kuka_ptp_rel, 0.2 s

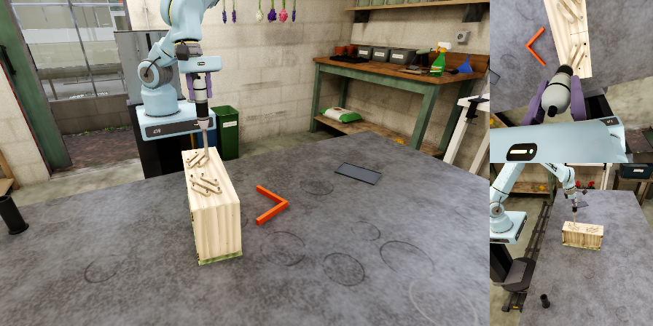R joints -48 44 -71 97 33 68 131, 611 33 360, 27 -3 -96, -12 -99 0, 33. Torso joints 586. Base. Camera 1273 -111 521, -81 34 -48, 40 92 -2

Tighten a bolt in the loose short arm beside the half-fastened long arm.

PTP_REL {A1 0.10, A2 0.00, A3 0.06, A4 0.09, A5 0.09, A6 -0.10, A7 -0.13}
GRIP(20.4)
